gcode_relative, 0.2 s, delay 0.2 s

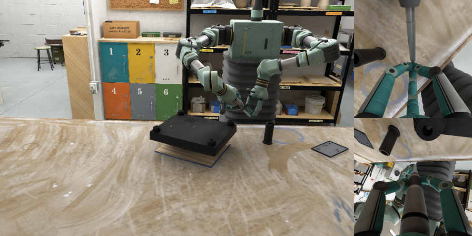R 485 -142 185, -52 62 -59, -80 -59 10, 23, tips 0 -17 145, 22 11 147, -14 7 145. L 402 -49 99, 18 -22 -96, -37 -92 14, 0, tips 0 3 145, 4 -2 145, -6 -4 147. Base. Camera 1805 -383 641, -93 -3 -38, -4 100 1

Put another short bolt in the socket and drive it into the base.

T1 G91 G1 X-1.5 Y1.8 Z-2.3 A0.0 B0.0 C0.0 S22.2
T2 G91 G1 X0.0 Y0.0 Z0.0 A0.0 B0.0 C0.0 S50.6
